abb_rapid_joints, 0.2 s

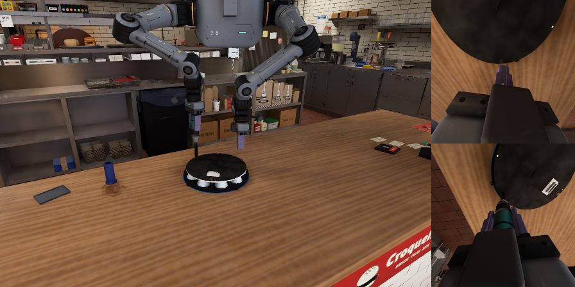R joints 78 34 -120 119 -61 -26 47, 307 -157 211, 1 0 -100, 84 55 1, 36. L joints 72 11 -125 94 -53 -20 89, 333 54 124, 0 0 -100, -99 -13 0, 0. Torso joints 619. Base. Camera 1440 -32 597, -92 -2 -38, -3 100 0
T_ROB_R: MoveAbsJ [78.3,34.2,-119.9,118.7,-60.9,-25.5,47.3], vmax, fine, tool0;
T_ROB_R: g_MoveTo 35.6;
T_ROB_L: MoveAbsJ [71.7,11.1,-124.8,93.6,-52.6,-19.9,88.6], vmax, fine, tool0;
T_ROB_L: g_MoveTo 0.0;
Set_torso [618.5];
Set_base [0.0,0.0,0.0];

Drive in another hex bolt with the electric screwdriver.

T_ROB_R: MoveAbsJ [77.8,33.9,-120.3,118.1,-60.8,-25.6,47.1], vmax, fine, tool0;
T_ROB_R: g_MoveTo 0.9;
T_ROB_L: MoveAbsJ [71.7,11.1,-124.8,93.6,-52.6,-20.0,88.6], vmax, fine, tool0;
Set_base [0.0,-0.1,0.0];
